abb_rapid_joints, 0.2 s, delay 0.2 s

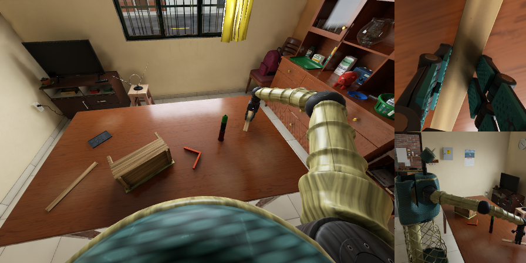R joints 90 45 54 52 -66 -62 -145, 894 -592 52, 1 0 -100, 56 83 0, 31. Torso joints 733. Base. Head -10 48. Camera 129 -16 820, 66 -12 -74, -18 -98 0
MoveAbsJ [89.6,44.9,54.3,52.2,-66.5,-61.7,-144.8], vmax, fine, tool0;
g_MoveTo 31.4;
Set_torso [732.8];
Set_base [0.0,0.0,0.0];
Set_head [-10.2,47.8];

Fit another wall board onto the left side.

MoveAbsJ [96.4,43.5,52.5,60.0,-67.9,-64.5,-133.5], vmax, fine, tool0;
g_MoveTo 27.6;
Set_torso [730.9];
